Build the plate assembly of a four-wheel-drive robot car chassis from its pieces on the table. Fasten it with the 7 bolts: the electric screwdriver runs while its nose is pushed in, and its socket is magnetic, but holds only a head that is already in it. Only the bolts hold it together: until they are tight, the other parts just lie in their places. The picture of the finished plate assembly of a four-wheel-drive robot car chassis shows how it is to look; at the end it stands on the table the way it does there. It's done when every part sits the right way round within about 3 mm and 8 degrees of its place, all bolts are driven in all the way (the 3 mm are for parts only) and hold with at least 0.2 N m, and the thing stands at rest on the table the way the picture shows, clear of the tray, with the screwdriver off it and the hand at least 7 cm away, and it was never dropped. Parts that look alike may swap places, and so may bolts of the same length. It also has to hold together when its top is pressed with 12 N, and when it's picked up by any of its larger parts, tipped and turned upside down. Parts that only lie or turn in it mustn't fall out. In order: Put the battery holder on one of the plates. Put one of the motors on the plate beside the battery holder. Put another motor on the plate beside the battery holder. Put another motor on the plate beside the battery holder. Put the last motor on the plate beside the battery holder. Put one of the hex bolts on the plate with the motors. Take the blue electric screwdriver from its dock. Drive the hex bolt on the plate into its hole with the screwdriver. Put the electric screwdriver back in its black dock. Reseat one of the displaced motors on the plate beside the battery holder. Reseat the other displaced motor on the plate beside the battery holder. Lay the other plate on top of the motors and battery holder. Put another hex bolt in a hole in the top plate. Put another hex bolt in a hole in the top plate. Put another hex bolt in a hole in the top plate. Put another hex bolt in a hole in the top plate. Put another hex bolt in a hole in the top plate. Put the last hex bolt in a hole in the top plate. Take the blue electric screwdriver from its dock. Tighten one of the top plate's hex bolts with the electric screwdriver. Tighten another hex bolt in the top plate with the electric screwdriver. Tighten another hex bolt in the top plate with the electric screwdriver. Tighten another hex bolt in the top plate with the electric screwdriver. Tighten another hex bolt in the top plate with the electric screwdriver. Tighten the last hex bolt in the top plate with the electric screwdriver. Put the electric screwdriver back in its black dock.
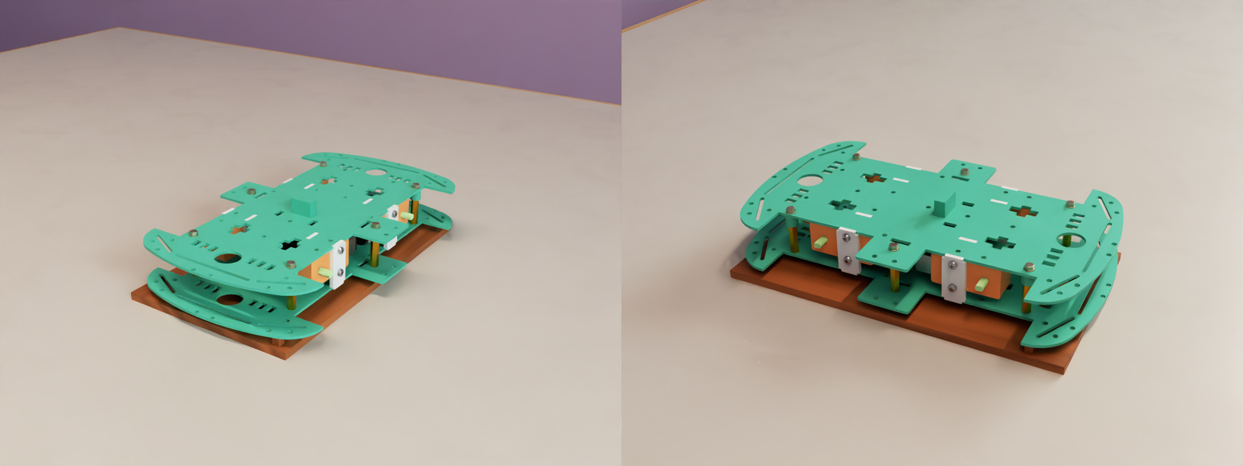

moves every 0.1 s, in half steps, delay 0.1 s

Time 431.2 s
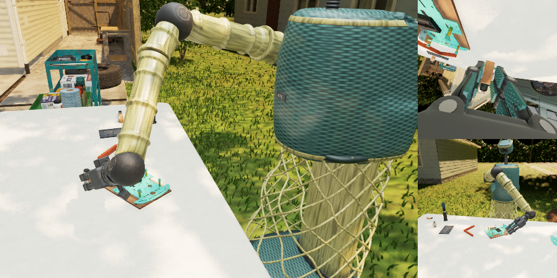C524 R414626452436550558433500426024e472517506

R505518510
R503532508
R503546508e494532497
R502552507
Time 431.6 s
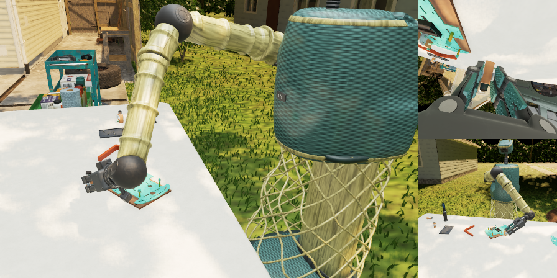C524 R415631454436550558433500426024e471521506

R499546507
R499534504
R499520501
hold
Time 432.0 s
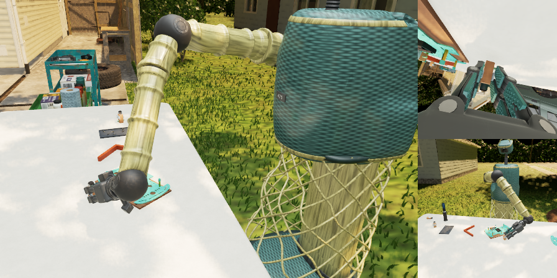C524 R415640455436550558433500426024e471526505

R501502501
hold
hold
hold
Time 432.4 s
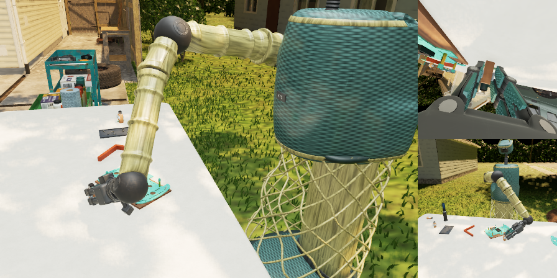C524 R415641455436550558433500426024e471526505

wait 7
R500500500
R500502500e496508504
hold
R500502503
hold
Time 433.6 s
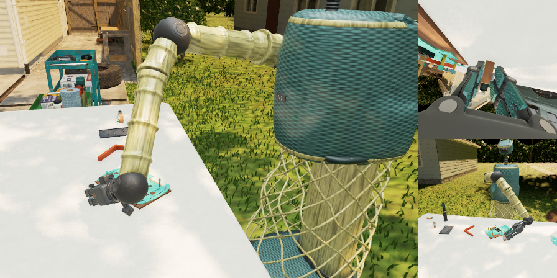C524 R415641455436550558433500426024e470527505

hold
hold
hold
R500500500
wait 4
R499500501
hold
